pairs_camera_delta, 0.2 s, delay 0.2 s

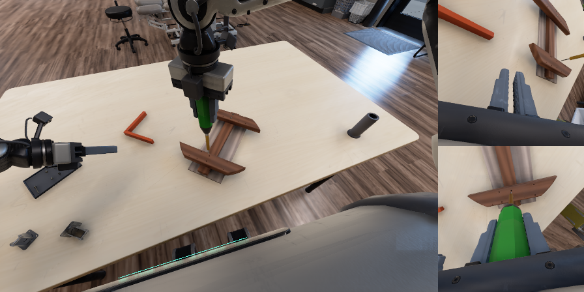R -33 -76 376, 0 57 82, 92 33 -23, 33. L -320 10 464, 66 -4 75, 75 2 -66, 8. Base. Head -15 55. Camera 501, 0 -57 -82

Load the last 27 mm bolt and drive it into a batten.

R: position x=+1 y=+5 z=+7 rotation rx=+0.0 ry=+0.1 rz=+0.0 grip=-33 | L: position x=-76 y=+25 z=+2 rotation rx=-24.7 ry=-15.0 rz=-9.0 grip=+1 | base forward=+0 left=+0 turn_left=+0.0 | head pan=+0.1 tilt=+0.0
